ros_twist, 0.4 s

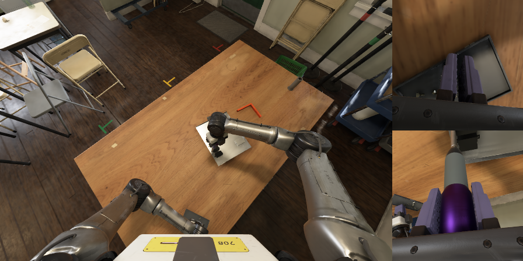R 405 -109 210, -24 -12 -96, 48 -88 -1, 36. L -28 39 24, -14 28 -95, 89 46 0, 7. Base. Head 0 69. Camera 216 0 883, 36 0 -93, 0 -100 0

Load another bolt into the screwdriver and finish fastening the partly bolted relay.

right_twist: {linear: {x: 0.001, y: -0.001, z: -0.002}, angular: {x: 0.00, y: 0.00, z: 0.00}}
right_gripper: {position: 0.000}
left_twist: {linear: {x: 0.000, y: 0.000, z: -0.013}, angular: {x: 0.00, y: 0.00, z: 0.00}}
left_gripper: {position: 0.009}
cmd_vel: {linear: {x: 0.000, y: 0.000}, angular: {z: 0.000}}
head: {pan: 0.00, tilt: 0.00}
